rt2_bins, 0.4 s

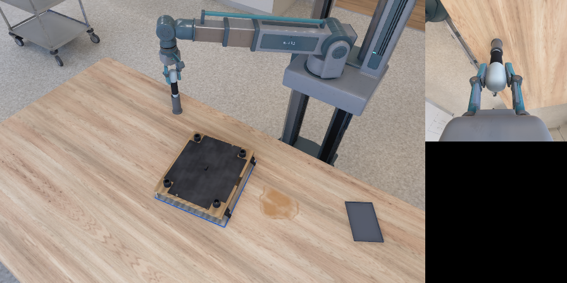R 456 -483 191, -1 0 -100, 94 -33 -1, 36. Base. Camera 1216 299 1032, -52 -40 -76, -59 80 -2

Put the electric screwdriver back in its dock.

0 128 127 125 128 128 128 255 128 128 128
